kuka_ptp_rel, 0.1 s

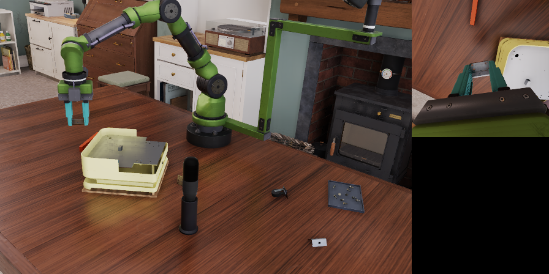R joints 19 30 0 85 -22 76 -92, 448 -154 906, 0 -1 -100, -79 61 0, 36. Camera 1057 870 1362, -70 -59 -40, -66 75 5

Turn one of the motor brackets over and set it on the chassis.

PTP_REL {A1 -2.44, A2 -1.68, A3 0.14, A4 1.55, A5 -0.46, A6 0.29, A7 3.91}
GRIP(26.0)
